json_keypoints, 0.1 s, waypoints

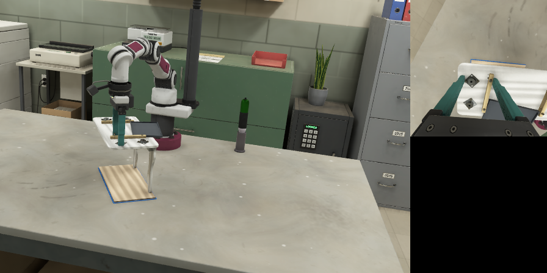R 543 8 204, -1 0 -100, -83 -55 1, 65. Camera 1778 473 669, -94 -15 -32, -19 98 9
{"arm": {"points": [544.3, 8.6, 324.4, 578.5, 32.0, 203.9, 507.4, -15.2, 204.8]}}

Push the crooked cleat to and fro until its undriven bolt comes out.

{"arm": {"points": [543.5, 9.0, 324.2, 573.3, 29.6, 203.8, 511.5, -13.0, 204.6]}}
